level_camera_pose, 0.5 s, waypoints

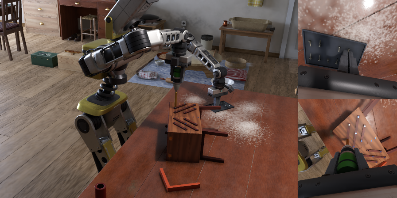R 145 585 1519, 0 100 0, 86 0 -51, 37. L 411 868 1828, 0 100 0, -86 0 -51, 2. Base. Camera 885, 1 41 91, 100 -2 0
R536646630500600500586500449037 L603717707500600500414500449002 B500500500

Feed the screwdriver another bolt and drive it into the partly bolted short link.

R536648630500600500586500449000 L601711706500600500412500452000
